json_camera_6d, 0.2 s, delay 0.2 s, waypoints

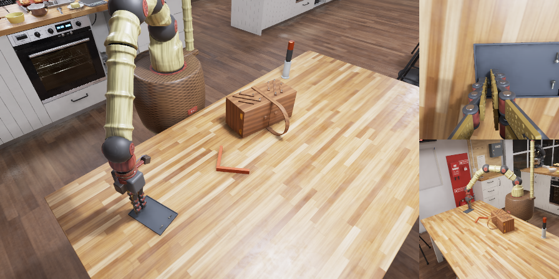R -248 231 942, 2 74 67, 85 34 -40, 6. Base. Camera 1587, -2 -74 -67
{"arm": {"position": [-0.248, 0.231, 0.942], "rotation": [0.527, -0.579, 0.622, 0.850, 0.341, -0.403], "gripper": 0.006}, "base": [0.000, 0.000, 0.000]}

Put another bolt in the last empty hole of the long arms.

{"arm": {"position": [-0.232, 0.209, 0.942], "rotation": [0.519, -0.585, 0.623, 0.855, 0.339, -0.393], "gripper": 0.000}, "base": [0.000, -0.001, 0.000]}
